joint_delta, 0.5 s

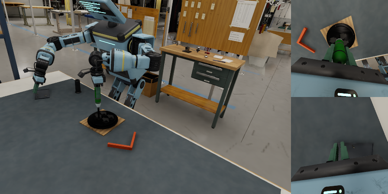R joints 99 38 -92 85 57 -68 71, 623 -248 817, 37 -10 -92, -27 -96 -1, 9. L joints 115 54 -89 98 91 -92 13, 520 310 968, -1 0 -100, -51 -86 0, 33. Torso joints 427. Base. Camera 1126 1044 1466, -74 -49 -47, -59 80 10

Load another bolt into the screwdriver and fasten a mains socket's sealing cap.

R501499500499500500499501 L496500498500497504500467 B500500500
